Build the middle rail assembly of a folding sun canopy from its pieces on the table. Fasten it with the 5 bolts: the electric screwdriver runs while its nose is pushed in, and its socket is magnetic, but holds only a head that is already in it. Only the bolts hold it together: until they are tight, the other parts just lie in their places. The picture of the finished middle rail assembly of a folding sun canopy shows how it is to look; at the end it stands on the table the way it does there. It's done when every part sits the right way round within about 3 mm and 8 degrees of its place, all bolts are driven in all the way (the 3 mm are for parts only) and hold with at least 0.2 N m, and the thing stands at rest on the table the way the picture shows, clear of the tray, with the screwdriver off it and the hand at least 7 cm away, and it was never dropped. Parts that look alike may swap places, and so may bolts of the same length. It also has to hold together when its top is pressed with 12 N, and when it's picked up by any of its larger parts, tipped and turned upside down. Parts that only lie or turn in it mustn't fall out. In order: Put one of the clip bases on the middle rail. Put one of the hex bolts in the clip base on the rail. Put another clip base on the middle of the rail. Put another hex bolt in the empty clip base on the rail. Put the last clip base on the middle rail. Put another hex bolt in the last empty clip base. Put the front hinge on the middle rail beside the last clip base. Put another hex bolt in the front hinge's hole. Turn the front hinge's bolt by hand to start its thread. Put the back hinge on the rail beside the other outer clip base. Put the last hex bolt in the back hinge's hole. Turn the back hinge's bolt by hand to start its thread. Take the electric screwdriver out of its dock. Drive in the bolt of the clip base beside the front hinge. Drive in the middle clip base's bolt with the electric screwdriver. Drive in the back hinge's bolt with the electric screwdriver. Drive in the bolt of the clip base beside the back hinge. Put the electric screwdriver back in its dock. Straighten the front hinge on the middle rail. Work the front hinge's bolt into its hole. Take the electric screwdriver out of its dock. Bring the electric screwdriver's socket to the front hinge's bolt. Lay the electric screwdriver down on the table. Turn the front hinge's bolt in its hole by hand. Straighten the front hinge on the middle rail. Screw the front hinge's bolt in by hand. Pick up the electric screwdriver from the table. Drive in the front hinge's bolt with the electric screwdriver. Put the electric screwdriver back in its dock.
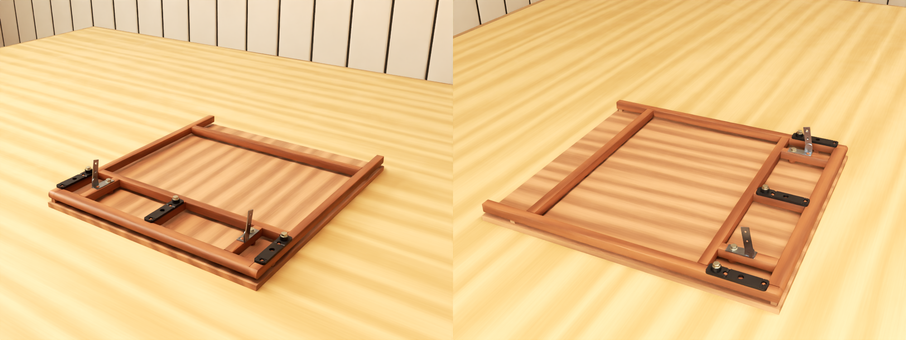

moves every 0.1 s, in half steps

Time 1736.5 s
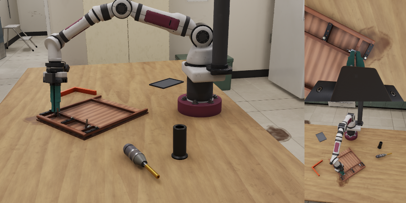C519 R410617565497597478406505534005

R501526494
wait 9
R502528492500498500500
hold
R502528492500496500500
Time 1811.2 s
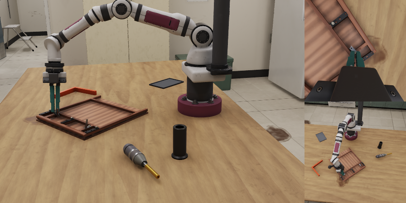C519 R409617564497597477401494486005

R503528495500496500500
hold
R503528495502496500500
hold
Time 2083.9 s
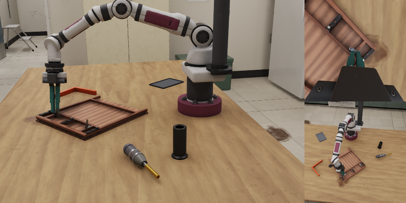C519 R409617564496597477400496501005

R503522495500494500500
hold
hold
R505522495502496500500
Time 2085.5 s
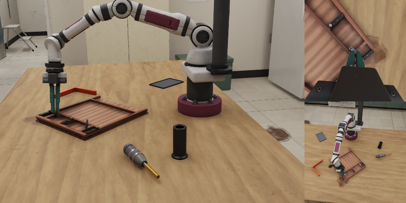C519 R409617564496597477400494494005

R503524495500496498500
R503524495500494498500
hold
R505524495502496500500
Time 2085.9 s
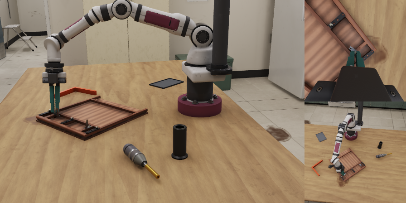C519 R409617564496597477400495492005

R505524495502496500500
hold
R505522495500496498500
hold
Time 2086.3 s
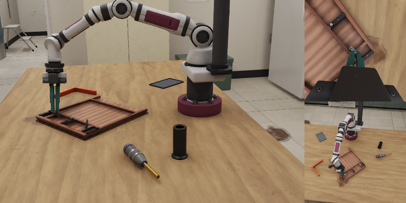C519 R409617564496597477401494491005

R505522495500496498500
hold
hold
hold
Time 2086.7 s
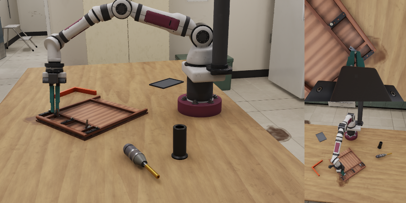C519 R409617564496597477401494490005

hold
hold
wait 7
R505522495500498500509
R505514497
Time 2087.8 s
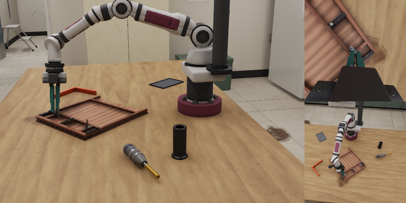C519 R409617564495597477401493490005

R505508497500502498500
R505508497500524492500
R505508497499544487500
R505508497498536489500
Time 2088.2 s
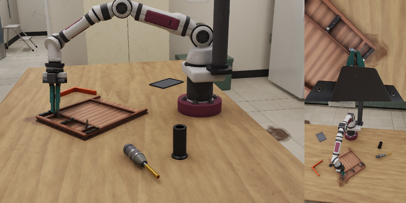C519 R409617563496597477400498509005

hold
hold
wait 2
R503508497500500498490
hold
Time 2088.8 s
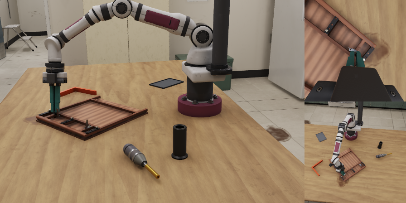C519 R409617563496597477401499512005

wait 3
R503512497
R503514495
R503516495
R501520494
R501522494
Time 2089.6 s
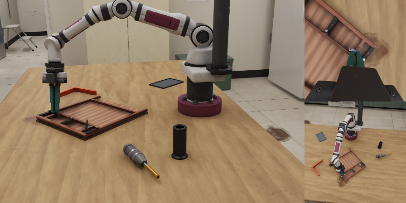C519 R409617563496597477401499513005

R501524494
hold
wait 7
R504524493500498500500
R504524493500496500500
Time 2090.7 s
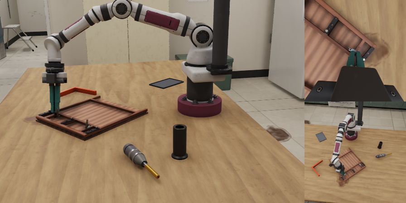C519 R409617563496597477401499512005

hold
R504524493500496498500
R504524493500496500500
R504524493500496500500
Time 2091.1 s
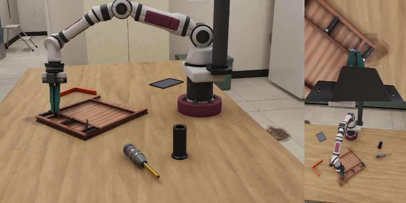C519 R409617563496597477401499511005

R503524495500496500500
hold
R503524495500496500500
R504524493500494498500
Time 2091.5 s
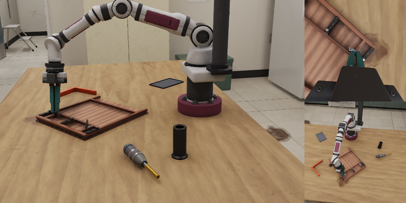C519 R409617563496597477400498509005

hold
R504524493502496500500
R504524493500496500500
R504524493500496500500
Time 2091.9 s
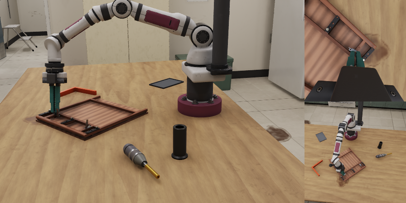C519 R409617563496597478400498507005

R504524493500496500500
R504524493500496500500
R504524493500494498500
hold
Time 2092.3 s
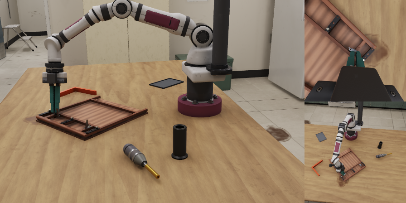C519 R409617563496597478400497506005

R504524493500496500500
R503524495500496500500
R503524495500496500500
R503524495500494500500
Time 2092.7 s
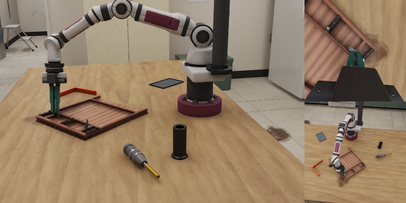C519 R409617563496597477400497504005

hold
hold
R503524495502496500500
hold
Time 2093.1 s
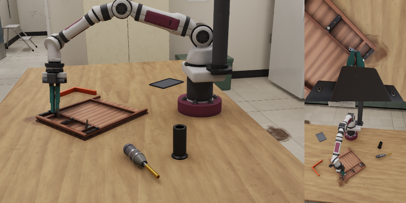C519 R409617563496597477400496503005

R504524493500494500500
hold
hold
R504524493500496498500
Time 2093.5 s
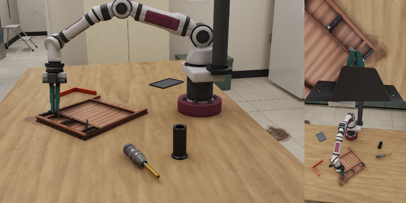C519 R409617563496597477400496501005

R503524495500494498500
hold
R503524495500496500500
R503524495502496500500
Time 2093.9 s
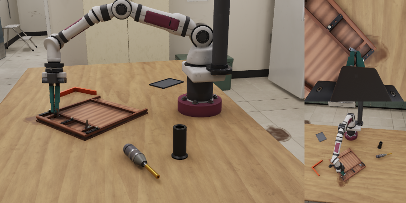C519 R409617563497597477400496499005

R503524495502496500500
R503524495500496500500
R503524495500494500500
hold
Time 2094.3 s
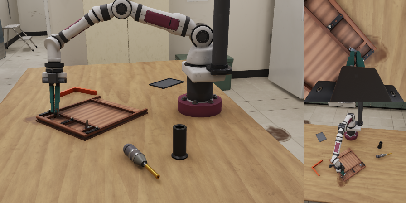C519 R409617563496597477400496497005

hold
R503524495502496500500
hold
R503524495500496500500
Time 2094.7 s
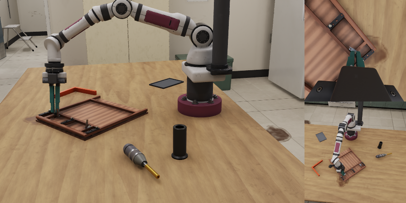C519 R409617563496597478400495495005

R503524495500496500500
hold
R503524495500496498500
R503524495500496498500
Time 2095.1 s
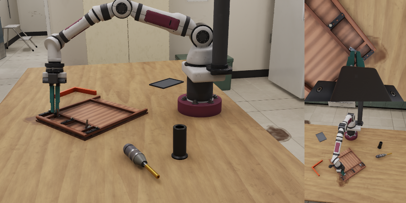C519 R409617563496597478400494493005

hold
R503524495500496500500
hold
R503524495500496500500
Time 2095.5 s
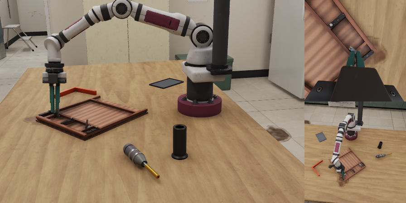C519 R409617563496597477401494492005

hold
R503524495500496498500
R503524495500496498500
R504524493502496500500
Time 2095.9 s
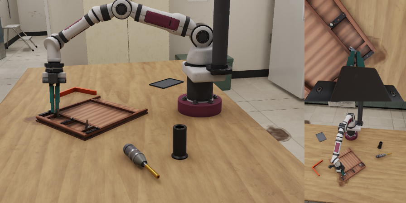C519 R409617563496597477401494491005

R504524493502496500500
R504524493500494500500
hold
hold
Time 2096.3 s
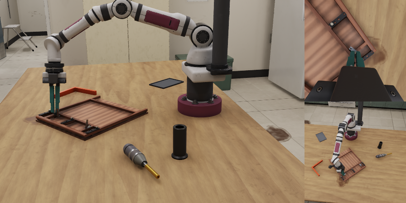C519 R409617563496597478401493489005

R504524493500496500500
R506524493500494500500
hold
R505524495500496498500
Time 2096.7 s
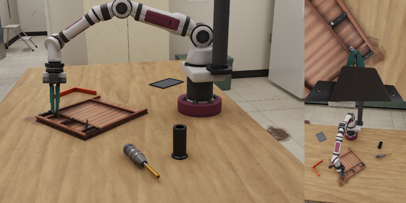C519 R409617563495597477401492487005

R505524495500496498500
R505524495500494498500
hold
hold
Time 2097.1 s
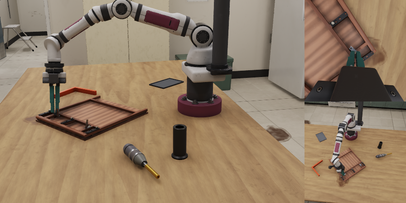C519 R409617563496597477401493485005

R503524495502496500500
hold
R505524495500494500500
hold
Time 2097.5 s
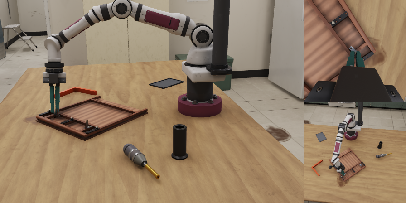C519 R409617563496597477402492484005

R503524495
R503524495502496498500
hold
R505524495502494500500
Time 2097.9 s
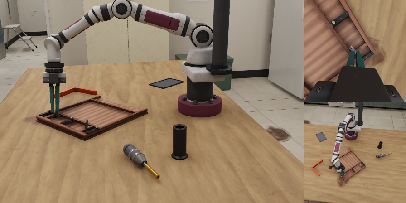C519 R409617563496597477402492482005

R503526495
hold
R503526495500496498500
hold
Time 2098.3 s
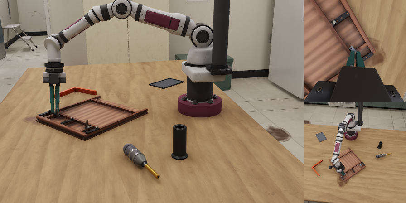C519 R409617563496597477402492480005

R503526495502496500500
R503526495502496500500
hold
hold
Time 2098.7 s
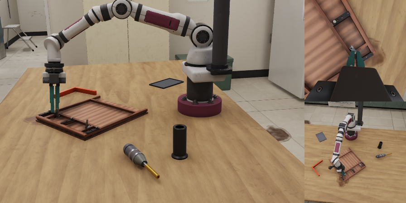C519 R409617563496597477403491479005

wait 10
R505524495500498498509
R505518495
R505510497
R507506497501514496500
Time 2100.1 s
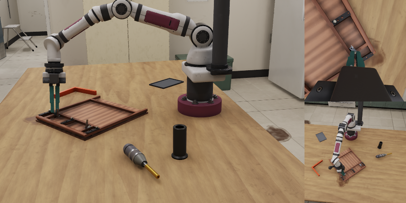C519 R409617563496597478403491479006

R507506497500534492500
R507506497498532489500
hold
R504506499499504496500
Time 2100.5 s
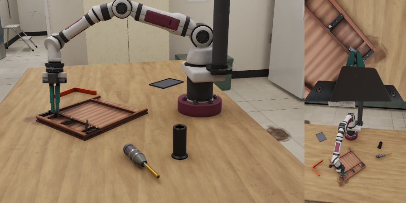C519 R409617563496597477400495496005

hold
hold
R504506499500500498490
hold
hold
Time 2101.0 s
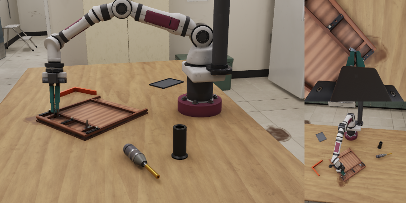C519 R409617563496597477400495497005

hold
R504508499
R505510497
R505512497
R503516495
R503518495
R503522495
R503524495
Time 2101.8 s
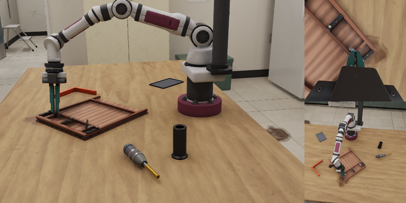C519 R409617563496597477400496497005

hold
hold
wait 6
R503524495500498500500
R503524495500496500500
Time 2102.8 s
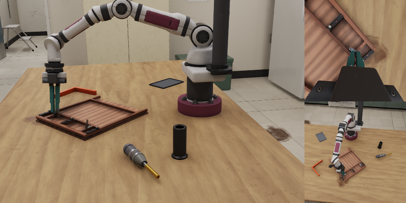C519 R409617563496597477400495497005

hold
R503524495502496500500
R503524495502496500500
hold
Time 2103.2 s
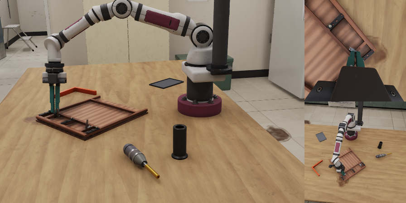C519 R409617563496597478400495495005

R503524495500496498500
R505524495500496500500
R505524495500496500500
R505524495500496500500
